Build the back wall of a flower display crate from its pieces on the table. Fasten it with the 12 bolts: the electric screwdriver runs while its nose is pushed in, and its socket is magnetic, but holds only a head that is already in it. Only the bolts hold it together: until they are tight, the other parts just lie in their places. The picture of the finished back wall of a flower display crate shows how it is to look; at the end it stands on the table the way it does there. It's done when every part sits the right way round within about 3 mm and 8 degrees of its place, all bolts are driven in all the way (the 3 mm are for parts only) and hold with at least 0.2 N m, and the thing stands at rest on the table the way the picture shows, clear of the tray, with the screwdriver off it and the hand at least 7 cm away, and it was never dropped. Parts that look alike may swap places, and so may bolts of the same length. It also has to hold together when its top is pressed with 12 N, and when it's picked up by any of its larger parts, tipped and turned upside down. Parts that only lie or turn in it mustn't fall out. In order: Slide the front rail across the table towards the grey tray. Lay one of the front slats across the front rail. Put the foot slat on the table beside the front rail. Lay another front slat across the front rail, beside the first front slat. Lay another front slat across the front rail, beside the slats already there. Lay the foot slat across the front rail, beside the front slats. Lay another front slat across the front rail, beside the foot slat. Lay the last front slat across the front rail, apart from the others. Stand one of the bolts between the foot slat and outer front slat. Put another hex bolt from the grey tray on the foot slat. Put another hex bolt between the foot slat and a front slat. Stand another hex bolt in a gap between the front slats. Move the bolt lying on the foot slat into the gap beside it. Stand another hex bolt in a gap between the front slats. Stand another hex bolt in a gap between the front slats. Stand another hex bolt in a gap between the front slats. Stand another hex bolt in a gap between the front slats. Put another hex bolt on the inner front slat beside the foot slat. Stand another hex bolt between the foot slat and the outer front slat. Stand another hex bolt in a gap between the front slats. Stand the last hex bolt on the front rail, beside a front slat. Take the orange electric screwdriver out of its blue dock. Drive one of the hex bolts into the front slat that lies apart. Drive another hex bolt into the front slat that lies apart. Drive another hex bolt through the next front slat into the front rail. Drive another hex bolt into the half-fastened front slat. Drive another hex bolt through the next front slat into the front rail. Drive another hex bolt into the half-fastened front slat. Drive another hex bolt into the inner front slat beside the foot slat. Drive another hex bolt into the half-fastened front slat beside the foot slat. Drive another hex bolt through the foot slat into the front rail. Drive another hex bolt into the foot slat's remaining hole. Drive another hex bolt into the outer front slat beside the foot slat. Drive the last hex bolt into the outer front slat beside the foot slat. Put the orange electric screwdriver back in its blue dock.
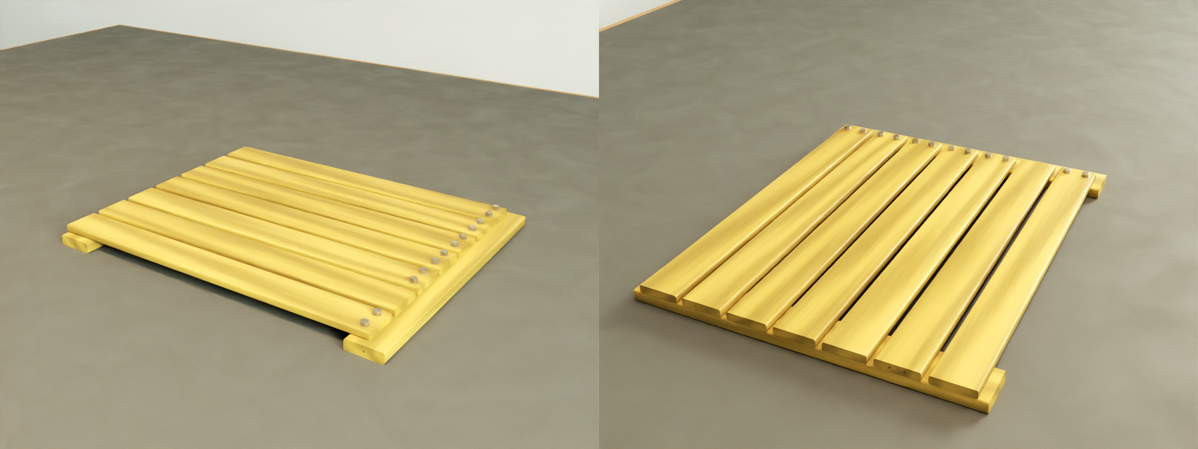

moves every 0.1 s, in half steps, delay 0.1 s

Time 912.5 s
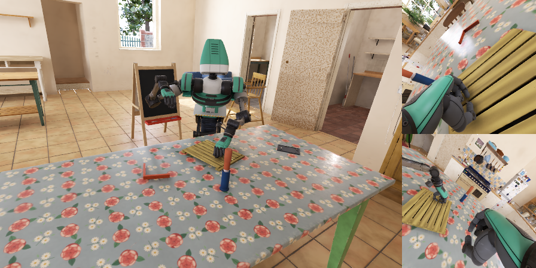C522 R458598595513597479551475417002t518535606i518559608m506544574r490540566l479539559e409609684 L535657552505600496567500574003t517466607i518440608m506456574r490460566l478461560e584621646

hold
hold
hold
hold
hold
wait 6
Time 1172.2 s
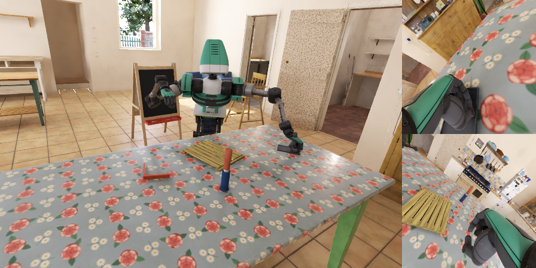C522 R458598595513597479550475417002t518535606i518559608m506544574r490540566l479539559e409610684 L666661590500600500401500484000t518460605i519448605m507456565r490459559l479459553e640581666

Li500502500m500499499r500499499
L500502502t500495498i500503499m500500499r500499499l500499499
hold
Lm500500499r500499498l500500499
Lt501496498l500500499
Lm500500499
hold
Le509568525
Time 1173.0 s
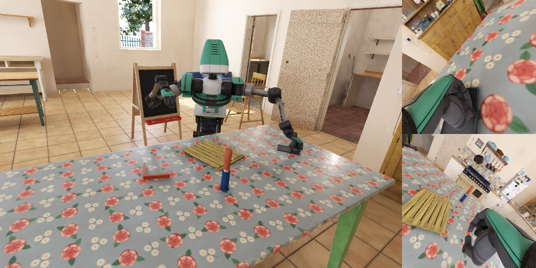C522 R458598595513597479550475417002t518535606i518559608m506544574r490540566l479539559e409610684 L666660590500600500401500484000t518459605i519448606m507455563r490457556l478458551e640581666

hold
hold
hold
hold
Lt500497499i500502500
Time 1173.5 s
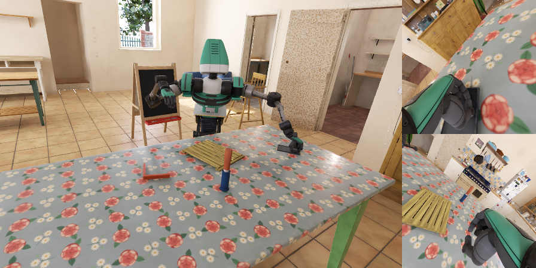C522 R458598595513597479551475417002t518535606i518559608m506544574r490540566l479539559e409609684 L666661590500600500401500484000t518459605i519448606m507455563r490457556l478458551e642589669

Li500503500r500500501
L500500500t501496498i501503499
Lt501496498m500500501l500500501
L500500500t500500499i500499500m500501504r500501503l500500502
L500496500t500504501i499494501m500502508r500501504l501503505
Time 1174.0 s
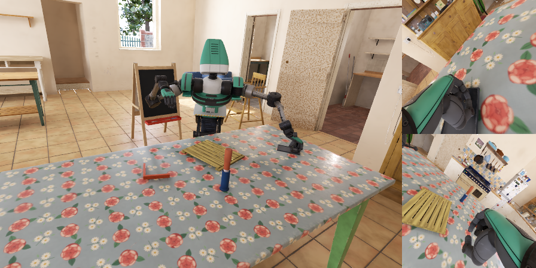C522 R458598595513597479551475417002t518535606i518559608m506544574r490540566l479539559e409609684 L666660590500600500401500484000t518459605i520448606m507455563r490457557l478458551e642589669

L500490502t500506502i499493502m500501508r500502507l501503507
L499482504t500505501i499495501m499500506
L499476506m499499504r499499503l500500504
L500474510r500500502
L499476515
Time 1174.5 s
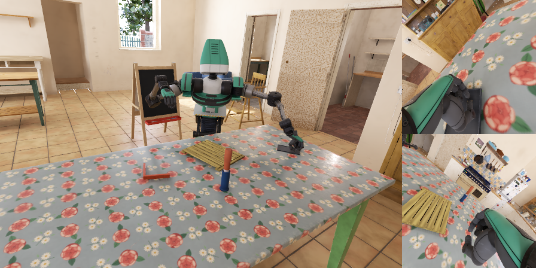C522 R458598595513597479551475417002t518535606i518559608m506544574r490540566l479539559e409609684 L666657591500600500401500484001t518465606i519441608m506457573r490459564l478461559e643588670

L499480515
L501486512
L500492508r500500501
L499496504
hold
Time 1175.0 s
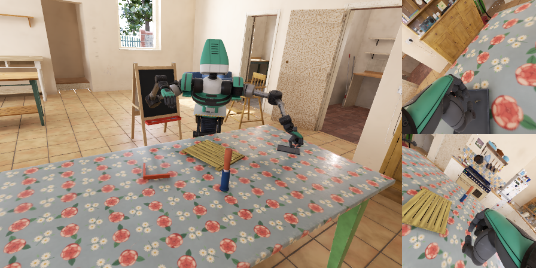C522 R458598595513597479551475417002t518535606i518559608m506544574r490540566l479539559e409609684 L666653594500600500401500484001t518465606i518441608m506456574r490460565l478461560e645587674

hold
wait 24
L500502498500504500500
L499508496500510500500
L501514494500516500500
L502518491500522500500
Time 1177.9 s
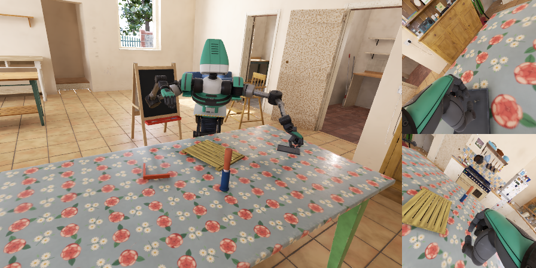C522 R458598595513597479551475417002t518535606i518559608m506544574r490540566l479539559e409609684 L666653593500600500401500488001t518465606i518441608m506456574r490459566l478461560e645587674

L502520489498520500500
L500520492498514500500
L499518496
L500516500500502500500
L500512500
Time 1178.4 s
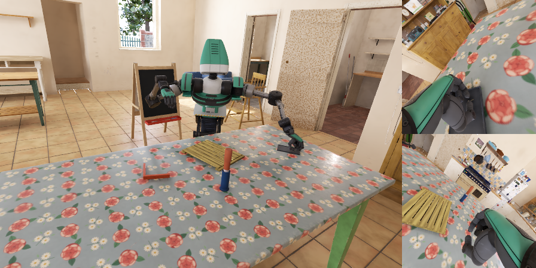C522 R458598595513597479551475417002t518535606i518559608m506544574r490540566l479539559e409609684 L666658591500600500400500502001t518465606i518441608m506456574r490459566l478461560e645588675

L500508500
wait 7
Li499499501
hold
hold
L502502502
Lt500498499i500502499m500500499r500500499l501500499
Lt501496498i501504498m500500497r500500497l501500497
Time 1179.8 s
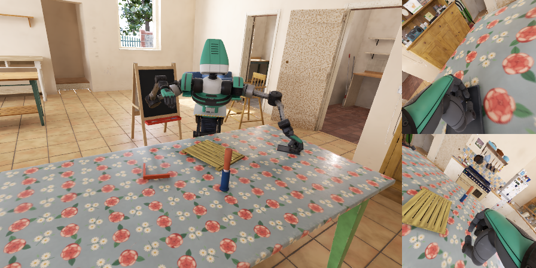C522 R458598595513597479550475417002t518535606i518559608m506544574r490540566l479539559e409609684 L666661591500600500400500502001t518465606i518441608m506456574r490459566l478461560e645589675

L500500500t500494498i501505498
Li501505498m500500497r500500497l501500497
Lt500497499m500500497r500500497l501500497
L500500500t500498499i500503499m500500497r500500497
Lt500497499m500500497r500500497l500500498
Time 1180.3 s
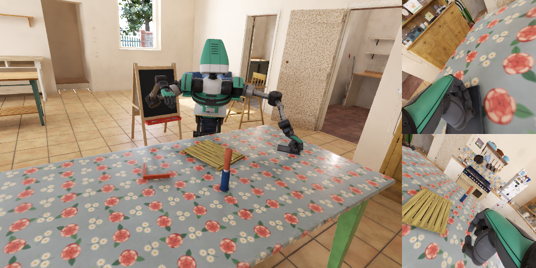C522 R458598595513597479551475417002t518535606i518559608m506544574r490540566l479539559e409609684 L666661591500600500400500502000t518460604i519446606m506457570r490460562l480461556e645589675

L500502500m500500497r500500497l500500498
Li500503499m500500497l500500498
Lt500499500i500502500m500500497r499499498l500499498
L500502500i500501500m500499498l500499499
Lm500499501r499498500l500499500
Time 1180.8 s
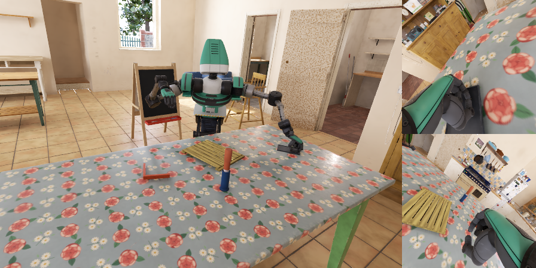C522 R458598595513597479551475417002t518535606i518559608m506544574r490540566l479539559e409609684 L667661591500600500400500502000t518460605i519446606m506456565r490460558l479460553e645589674

Lt501497499i501503499m500499501r500498500l500499500
Lt501496498i501504498m500499500r500499499
Lm500500498r500499498l500499499
Lm500500498
hold
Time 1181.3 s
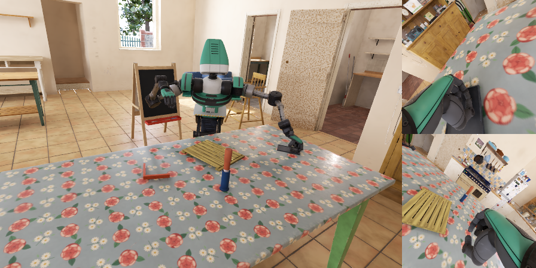C522 R458598595513597479551475417002t518535606i518559608m506544574r490540566l479539559e409609684 L667661591500600499400500502000t518460605i519446606m506455564r490458557l478459552e645589674

Ll500500499
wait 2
Le497552515
hold
L506502507
hold
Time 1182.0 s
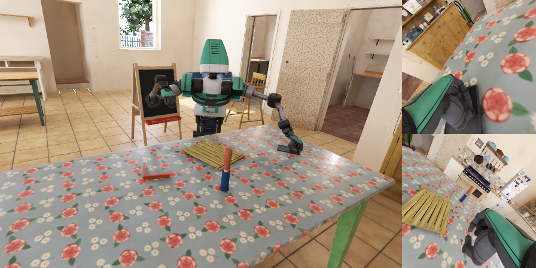C522 R457598595513597479550475417002t518535606i518559608m506544574r490540566l479539559e409609684 L666661591500600499400500502000t518460605i519447606m506455563r490457556l478458551e645594676

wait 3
L500500500
L500496500
L500490500
L498484500i500504498
L494478499
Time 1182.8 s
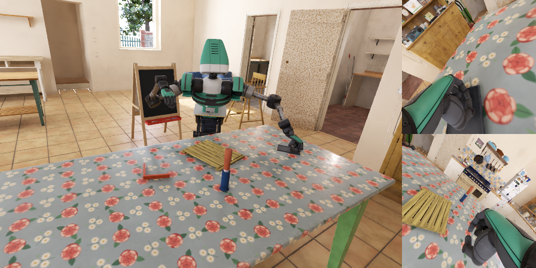C522 R458598595513597479551475417002t518535606i518559608m506544574r490540566l479539559e409609684 L667660591500600500400500502000t518460605i519447607m506455563r490457556l478458551e645595676

L487472499
L476470495
L467472491
L461476488
L456480485500502500500
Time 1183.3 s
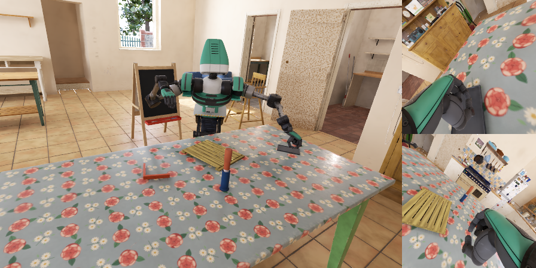C522 R458598595513597479551475417002t518535606i518559608m506544574r490540566l479539559e409609684 L662653590500600500400500502000t518460605i519447607m506455563r490457556l478458551e645594676

L454484483500506500500
L452486484500510500500
L450490486502514500500
L450494486502520500500
L448498484500524500500
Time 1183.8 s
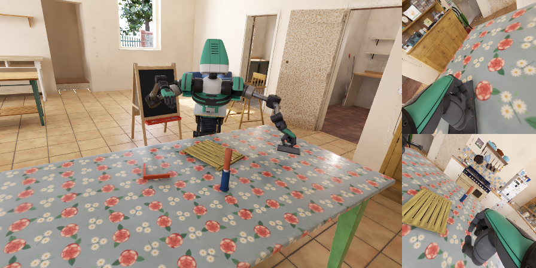C522 R458598595513597479551475417002t518535606i518559608m506544574r490540566l479539559e409609684 L649649586500600500400500509000t518460605i519447607m506455563r490457556l478458551e643595672

L448500484500526500500
L450502486500526500500
L452500486500526500500
L450500486500526500500e496496491
L448500486500526500500
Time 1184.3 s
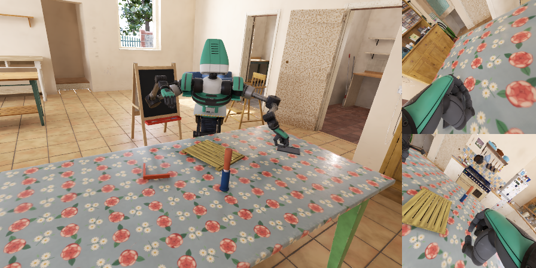C522 R458598595513597479551475417002t518535606i518559608m506544574r490540566l479539559e409609684 L637649582501600500404501529000t518460605i519447607m506455563r490457556l478458551e641596670

L446500487500526500500
L448500486500526498500
L450500486500526498500
L448500484500526500500i501505498
L448500486500526500500
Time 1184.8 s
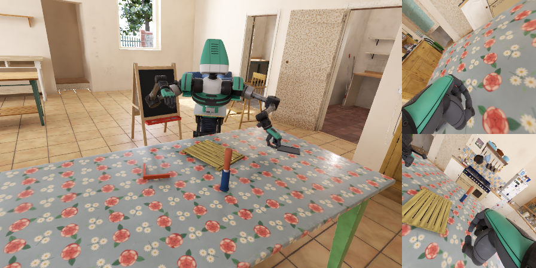C522 R458598595513597479551475417002t518535606i518559608m506544574r490540566l479539559e409609684 L622649578502600500416502554000t518460605i519447607m506455563r490457556l478458551e639596668

L450500486500526500500t500496498
L450502486500526500500i501504497
L450502486500526500500
L450500484500526498500
L450500484500526498500
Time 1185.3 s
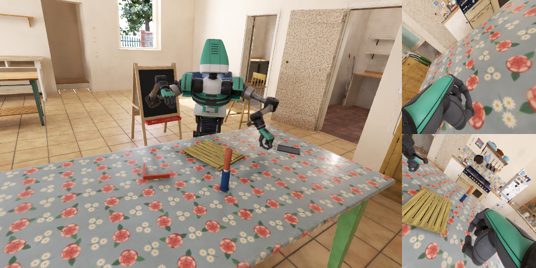C522 R458598595513597479551475417002t518535606i518559608m506544574r490540566l479539559e409609684 L609650574503600500429502571000t518460605i519447607m506455563r490457556l478458551e637598664

L450502484500526500500e488498484
L450504486500528500500
L452502488500526500500
L452502486500526500500
L452500486500526500500
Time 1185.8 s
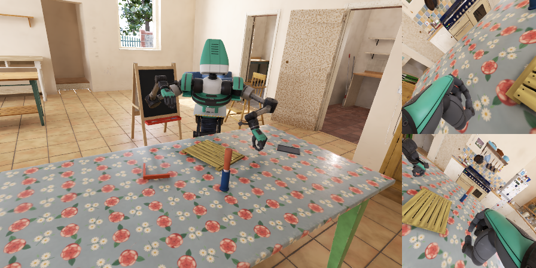C522 R458598595513597479551475417002t518535606i518559608m506544574r490540566l479539559e409609684 L595651570504600500451502587000t518460605i519447607m506455563r490457556l478458551e633599660

L450500486500526500500
L452498486500526498500
L452498484500526498500
L452498484500526500500
L448500484500526500500
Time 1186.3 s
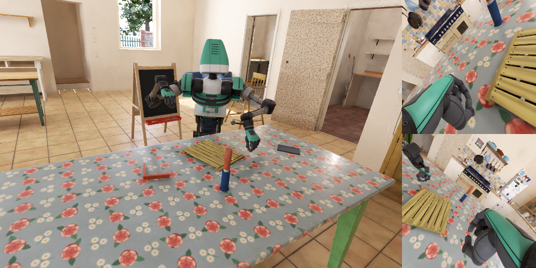C522 R458598595513597479551475417002t518535606i518559608m506544574r490540566l479539559e409609684 L581651566505600499474502596000t518460605i519447607m506455563r490457556l478458551e628600656

L446500487500526500500
L448500486500526500500e478496482
L448498486498526500500
L448498486498526500500
L450500486500526500500
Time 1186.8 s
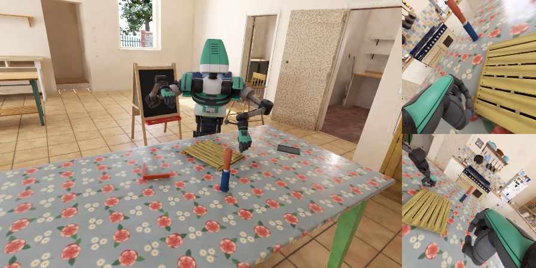C522 R458598595513597479551475417002t518535606i518559608m506544574r490540566l479539559e409609684 L567651561505600498498502600000t518460605i519447607m506455563r490457556l478458551e622600651

L450500486500526500500
L450500486500528498500
L448500486500526498500
L448500486500526500500
L450500486500526500500
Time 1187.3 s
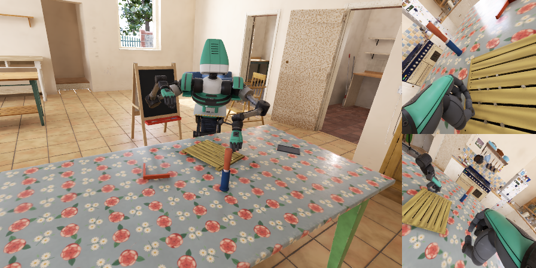C522 R458598595513597479551475417002t518535606i518559608m506544574r490540566l479539559e409609684 L554651557506600497522501597000t518460605i519447607m506455563r490457556l478458551e614601646

L452500486500526500500
L452502486500526500500
L452502486500526500500e462492484
L452500486500526500500
L452500486498526500500
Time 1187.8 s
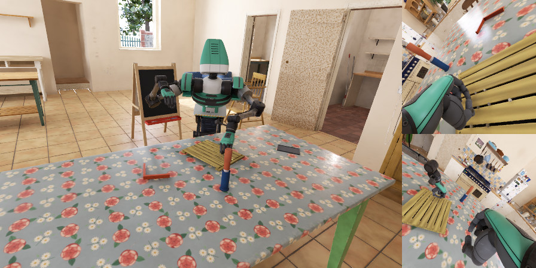C522 R458598595513597479551475417002t518535606i518559608m506544574r490540566l479539559e409609684 L540652553505600497546500589000t518460605i519447607m506455563r490457556l478458551e604601641

L452500488498526500500
L456500487500524498500
L461500488500520498500
L470500492500514500500
L481498496500510500500
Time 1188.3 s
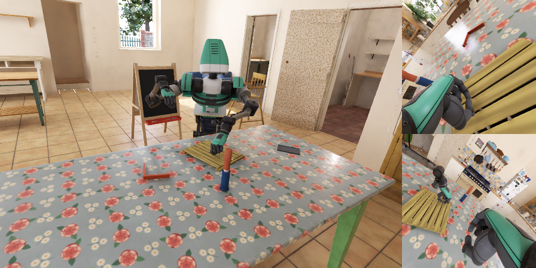C522 R458598595513597479550475417002t518535606i518559608m506544574r490540566l479539559e409609684 L528652550506600495565500576000t518460605i519447607m506455563r490457556l478458551e591600638

L491498498
L498500498
hold
hold
hold
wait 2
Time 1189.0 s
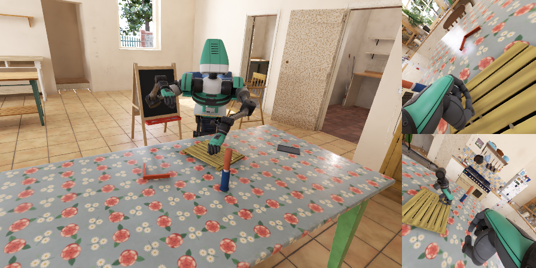C522 R458598595513597479551475417002t518535606i518559608m506544574r490540566l479539559e409609684 L526652549506600495568500574000t518460605i519447607m506455563r490457556l478458551e587600637

hold
hold
hold
hold
L500498500
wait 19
Lt500496499
L498502502
L495508505
L493514506i501505497
L493518508
L495518507
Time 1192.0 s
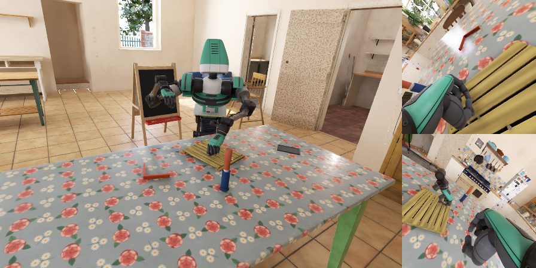C522 R458598595513597479551475417002t518535606i518559608m506544574r490540566l479539559e409609684 L525654549505600495568500574000t518459605i519447607m506455563r490457556l478458551e587600637

L499514504
L498508500t500496498
L500504500t500498499i500503498
Lt500499500i500501500
Lt500501500i500499500
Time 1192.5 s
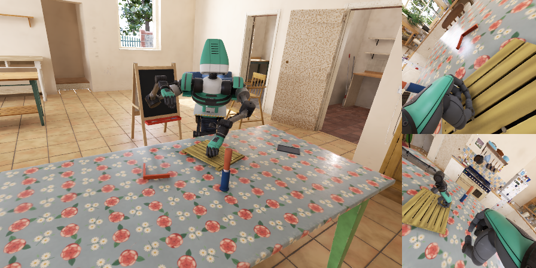C522 R458598595513597479551475417002t518535606i518559608m506544574r490540566l479539559e409609684 L524657550506600495568500573000t518459606i520447607m506455563r490457556l478458551e587602638

Lt500502500i500498500
Lt500503500i500497500
Lm500501504r500502502l500501501
Li499498500m500500506r500502506l501502505
Lt500501500m500500506r500502507l501503506
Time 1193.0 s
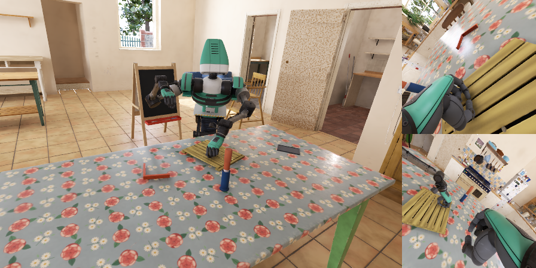C522 R458598595513597479551475417002t518535606i518559608m506544574r490540566l479539559e409609684 L524657550506600495568500574000t518462606i519444607m506455563r490457556l478458551e587602638

Lt500504500i499497500m500500506r500501506l501502505
Lm500501505r500500504l500500504
Lt500503501
Li500499500m500500502r500500502
Ll500500501
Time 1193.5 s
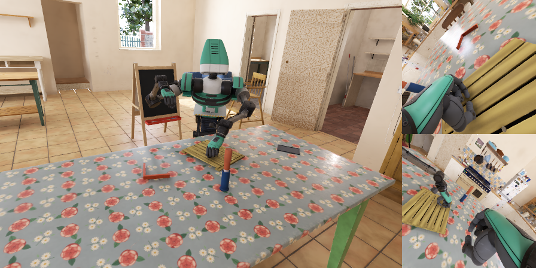C522 R458598595513597479551475417002t518535606i518559608m506544574r490540566l479539559e409609684 L524657550506600495568500574002t518466606i518440608m506457573r490460565l479461559e587602638

Lm500500501
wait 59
L500496500
L500492500
L498486500
L502480500500502502500
L510474498503502504500
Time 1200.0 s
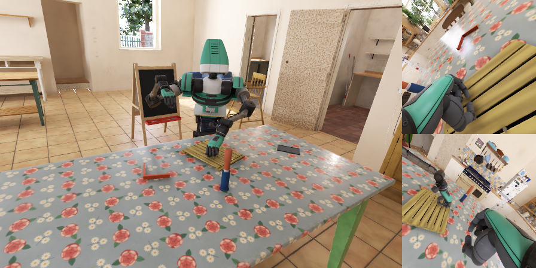C522 R458598595513597479551475417002t518535606i518559608m506544574r490540566l479539559e409609684 L524655550505600495568500573003t518466607i518440608m506457574r490460566l479461559e587601638

L520474496503500504500
L523478495503500505500
L523484495505500505500
L522490497505500505500
L516496497
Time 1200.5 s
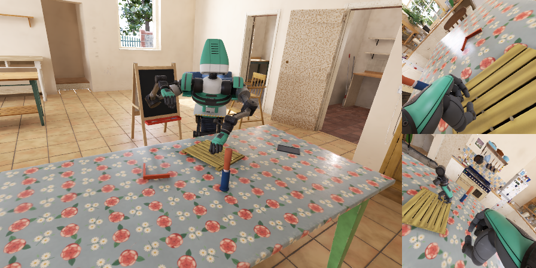C522 R458598595513597479551475417002t518535606i518559608m506544574r490540566l479539559e409609684 L529650549501600498568500573003t518466607i518440608m506457574r490460566l479461559e590600638

L508500500502500502500
hold
hold
hold
hold
hold
L500498500
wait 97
L505494505
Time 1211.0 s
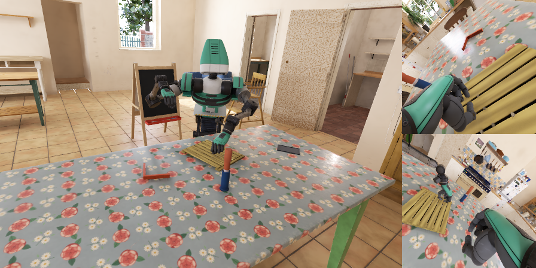C522 R458598595513597479551475417002t518535606i518559608m506544574r490540566l479539559e409609684 L530649549500600500568500573003t518466607i518440608m506457574r490460566l479461559e591600638

L514488509498500500500
L524476517496498503500e551496508
L532466526497498505500
L544454536495498505500
L554446544495498505500
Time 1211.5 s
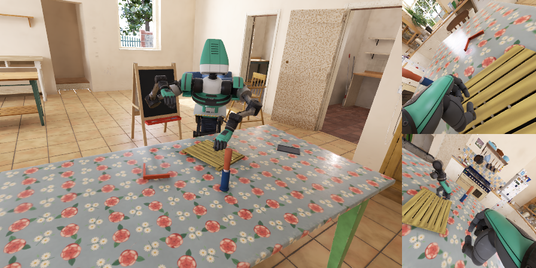C522 R458598595513597479551475417002t518535606i518559608m506544574r490540566l479539559e409609684 L535645552498600498568503574003t518466607i518440608m506457574r490460566l479461559e600599640

L559442547495498505500
L557440547495498507500
L557436547495496507500
L559434547495496505500
L559434547495498505500e566474550
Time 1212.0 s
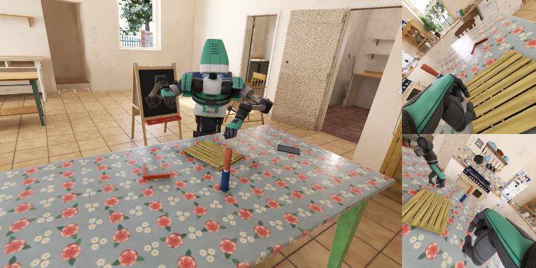C522 R458598595513597479551475417002t518535606i518559608m506544574r490540566l479539559e409609684 L548631563494599492566510575003t518466607i518440608m506457574r490460566l479461559e622597650

L557436547493498508500
L557436549493498508500
L560438551495498505500
L560436551495498505500
L559436549495498505500
